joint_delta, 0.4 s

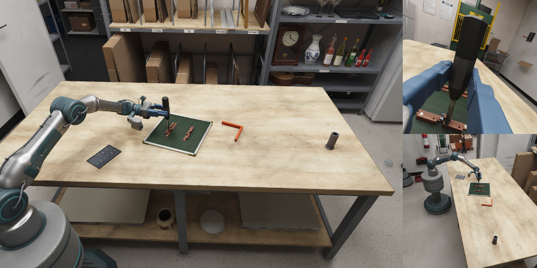R joints 21 63 63 -96 83 -53, 648 -493 145, -19 -98 2, -98 19 -1, 33. Torso joints 11. Base. Camera -473 -708 926, 77 2 -63, 3 -100 1

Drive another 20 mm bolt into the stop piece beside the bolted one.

R500505498501499496468 B500500500
